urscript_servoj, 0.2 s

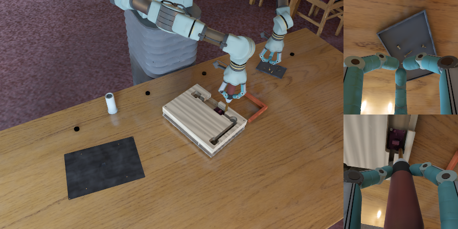R joints 98 -8 -117 42 -90 92 112, 615 39 172, 1 2 -100, 8 100 2, 26, tips 0 -22 144, 22 11 145, -14 9 143. L joints 99 69 -124 101 -113 75 137, 424 444 58, 0 0 -100, -58 81 0, 9, tips 0 13 133, 10 -6 133, -11 -6 133. Torso joints 349. Base. Camera 1208 -554 1002, -56 30 -77, 45 89 1
servoj([1.7184, -0.1342, -2.0451, 0.7268, -1.5658, 1.6096, 1.9489]) # right
rq_move(209) # right
set_thumb([0.000, -0.022, 0.144]) # right
set_index([0.022, 0.011, 0.145]) # right
set_middle([-0.014, 0.009, 0.143]) # right
servoj([1.7247, 1.2024, -2.1729, 1.7693, -1.9743, 1.3081, 2.3876]) # left
rq_move(240) # left
set_thumb([0.000, 0.013, 0.133]) # left
set_index([0.010, -0.006, 0.133]) # left
set_middle([-0.011, -0.006, 0.133]) # left
set_torso([0.349])
set_base([0.000, 0.000, 0.0000])

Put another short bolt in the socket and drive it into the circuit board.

servoj([1.6939, -0.1379, -2.0484, 0.7200, -1.5680, 1.5940, 1.9523]) # right
rq_move(235) # right
set_thumb([0.002, 0.001, 0.132]) # right
set_index([-0.011, -0.007, 0.124]) # right
set_middle([0.010, -0.006, 0.125]) # right
servoj([1.7239, 1.1992, -2.1725, 1.7645, -1.9715, 1.3083, 2.3850]) # left
rq_move(239) # left
set_thumb([0.000, 0.012, 0.132]) # left
set_index([0.010, -0.006, 0.132]) # left
set_base([0.000, 0.000, -0.0003])
